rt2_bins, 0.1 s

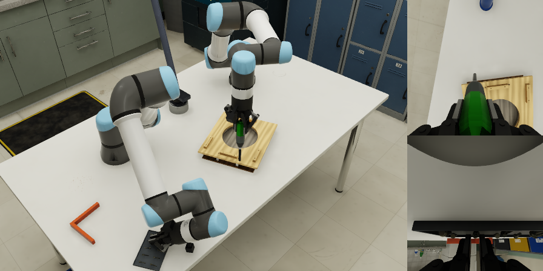R 557 -590 26, -70 -44 -57, 53 -85 0, 11. L 557 -152 285, 0 0 -100, -97 -26 0, 30. Camera 1286 -1002 1202, -56 51 -65, 69 72 -3

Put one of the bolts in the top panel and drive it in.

0 128 128 128 128 128 128 223 128 128 128 128 128 128 200
